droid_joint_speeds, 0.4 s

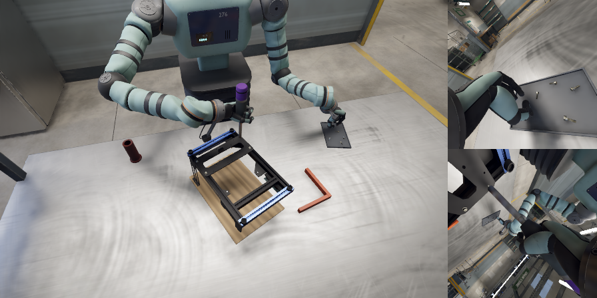R joints 67 42 -60 91 -55 50 2, 495 56 257, 48 86 -18, -88 44 -19, 0, tips 31 55 86, 16 28 61, 4 27 61. L joints 11 12 15 103 18 -129 133, 387 459 18, 14 3 -99, 26 -97 0, 5, tips 15 -27 91, 15 -52 92, 5 -37 62. Torso joints 255. Base. Camera 993 -133 744, -63 10 -77, 20 98 -4

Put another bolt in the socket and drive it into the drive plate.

[0.00, 0.00, 0.00, -0.01, 0.00, 0.01, -0.01, 1.00, 0.000, 0.001, -0.003, 0.000, 0.000, 0.000, 0.000, 0.000, 0.000, 0.00, 0.00, 0.00, 0.00, 0.00, 0.00, 0.00, 0.94, 0.000, 0.000, 0.000, 0.000, 0.000, 0.000, 0.000, 0.000, 0.000, 0.000, 0.000, 0.000, 0.000]
